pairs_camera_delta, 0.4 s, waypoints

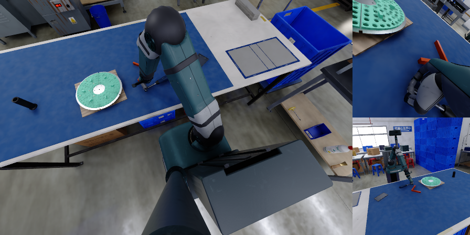R -222 -197 838, -2 57 82, -46 -74 50, 0, tips 17 41 106, 19 53 108, 7 45 63. Base. Camera 710, 0 -36 -93

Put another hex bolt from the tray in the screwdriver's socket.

position x=-4 y=+2 z=-1 rotation rx=+0.0 ry=-0.4 rz=+0.2 thumb thumb_x=+0 thumb_y=+6 thumb_z=-3 index index_x=+1 index_y=-7 index_z=-4 middle middle_x=+0 middle_y=-1 middle_z=+1 | base forward=+0 left=+0 turn_left=+0.0
